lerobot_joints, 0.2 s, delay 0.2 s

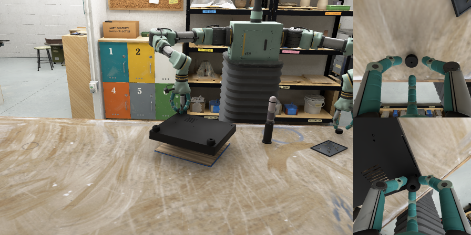R joints 96 69 -112 106 -119 87 2, 433 -412 126, 1 0 -100, -99 -17 -1, 28, tips 0 -20 146, 20 12 146, -19 11 146. L joints 77 72 -105 110 -126 78 -41, 386 412 46, 0 0 -100, 49 -87 0, 50, tips 0 33 147, 28 -17 147, -29 -17 146. Torso joints 377. Base. Camera 1805 -383 641, -93 -3 -38, -4 100 1
{"right_j1.pos": 95.5, "right_j2.pos": 69.0, "right_j3.pos": -111.9, "right_j4.pos": 106.2, "right_j5.pos": -118.7, "right_j6.pos": 86.7, "right_j7.pos": 2.4, "right_grip.pos": 20, "right_thumb_x.pos": 0.0, "right_thumb_y.pos": -20.4, "right_thumb_z.pos": 146.3, "right_index_x.pos": 20.1, "right_index_y.pos": 11.9, "right_index_z.pos": 145.8, "right_middle_x.pos": -19.3, "right_middle_y.pos": 11.4, "right_middle_z.pos": 146.3, "left_j1.pos": 77.4, "left_j2.pos": 72.5, "left_j3.pos": -105.1, "left_j4.pos": 110.2, "left_j5.pos": -126.1, "left_j6.pos": 77.8, "left_j7.pos": -40.9, "left_grip.pos": 35, "left_thumb_x.pos": 0.0, "left_thumb_y.pos": 32.7, "left_thumb_z.pos": 147.0, "left_index_x.pos": 28.4, "left_index_y.pos": -16.8, "left_index_z.pos": 147.1, "left_middle_x.pos": -28.9, "left_middle_y.pos": -16.5, "left_middle_z.pos": 146.4, "t1.pos": 377.3, "forward.pos": 0.0, "left.pos": 0.0, "turn_left.pos": 0.0}

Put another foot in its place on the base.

{"right_j1.pos": 94.5, "right_j2.pos": 69.2, "right_j3.pos": -111.6, "right_j4.pos": 105.4, "right_j5.pos": -117.5, "right_j6.pos": 85.3, "right_j7.pos": 1.8, "right_grip.pos": 9, "right_thumb_x.pos": 0.0, "right_thumb_y.pos": -5.6, "right_thumb_z.pos": 140.0, "right_index_x.pos": 3.9, "right_index_y.pos": 1.0, "right_index_z.pos": 137.7, "right_middle_x.pos": -0.8, "right_middle_y.pos": 1.3, "right_middle_z.pos": 136.5, "left_j1.pos": 77.4, "left_j2.pos": 72.4, "left_j3.pos": -105.2, "left_j4.pos": 110.3, "left_j5.pos": -126.4, "left_j6.pos": 77.9, "left_j7.pos": -40.8, "left_grip.pos": 35, "left_thumb_x.pos": 0.0, "left_thumb_y.pos": 32.0, "left_thumb_z.pos": 147.0, "left_index_x.pos": 28.2, "left_index_y.pos": -16.8, "left_index_z.pos": 147.1, "left_middle_x.pos": -28.7, "left_middle_y.pos": -16.5, "left_middle_z.pos": 147.2, "t1.pos": 377.3, "forward.pos": 0.0, "left.pos": 0.2, "turn_left.pos": 0.0}
